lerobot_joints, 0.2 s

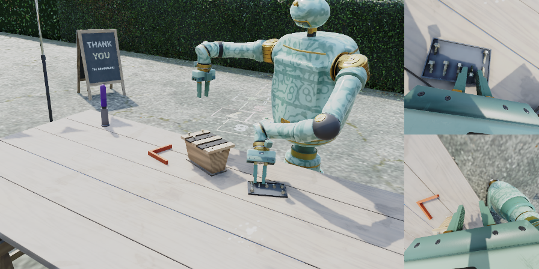R joints 84 66 -74 119 127 -119 -8, 418 -309 236, 0 0 -100, -99 -17 0, 34. L joints 67 28 -103 104 76 -127 4, 436 198 20, 36 49 -79, 80 -60 0, 21. Torso joints 323. Base. Camera 1235 1123 692, -46 -80 -38, -87 48 4
{"right_j1.pos": 84.2, "right_j2.pos": 65.9, "right_j3.pos": -73.7, "right_j4.pos": 118.6, "right_j5.pos": 127.2, "right_j6.pos": -118.5, "right_j7.pos": -8.0, "right_grip.pos": 31, "left_j1.pos": 66.5, "left_j2.pos": 27.8, "left_j3.pos": -102.7, "left_j4.pos": 103.9, "left_j5.pos": 75.5, "left_j6.pos": -126.7, "left_j7.pos": 4.3, "left_grip.pos": 19, "t1.pos": 323.0, "forward.pos": 0.0, "left.pos": 0.0, "turn_left.pos": 0.0}

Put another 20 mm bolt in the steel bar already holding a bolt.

{"right_j1.pos": 84.2, "right_j2.pos": 65.9, "right_j3.pos": -73.7, "right_j4.pos": 118.6, "right_j5.pos": 127.2, "right_j6.pos": -118.5, "right_j7.pos": -8.0, "right_grip.pos": 31, "left_j1.pos": 66.5, "left_j2.pos": 27.9, "left_j3.pos": -102.7, "left_j4.pos": 104.0, "left_j5.pos": 75.6, "left_j6.pos": -126.7, "left_j7.pos": 4.3, "left_grip.pos": 0, "t1.pos": 323.0, "forward.pos": 0.0, "left.pos": 0.0, "turn_left.pos": 0.0}
